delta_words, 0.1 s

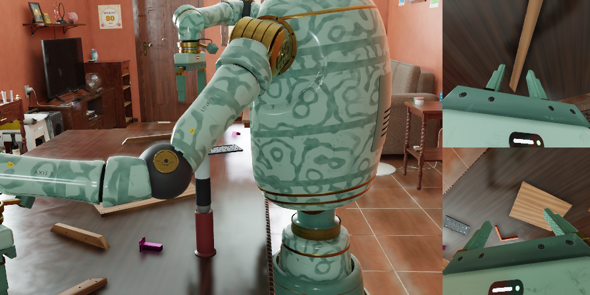R -91 189 1341, 1 100 -1, -42 -1 -91, 110. L -384 409 655, 0 100 0, 76 0 -65, 46. Base. Camera 483, -1 26 97, 100 3 0

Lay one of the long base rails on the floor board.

R right 0 tipaway 0 L right 3 down 18 near 4 close 5 B500500500
